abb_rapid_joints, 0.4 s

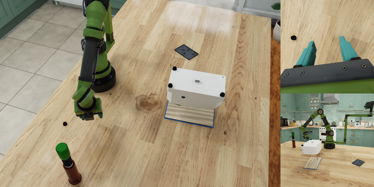R joints 36 23 -37 119 -9 74 -38, 104 -263 84, -16 31 -94, 89 46 0, 60. Camera 497 -789 904, -22 63 -74, 94 34 0
MoveAbsJ [35.5,23.1,-36.9,118.6,-9.2,74.5,-38.2], vmax, fine, tool0;
g_MoveTo 59.9;

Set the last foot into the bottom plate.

MoveAbsJ [46.3,25.0,-38.2,125.4,-11.4,60.2,-54.5], vmax, fine, tool0;
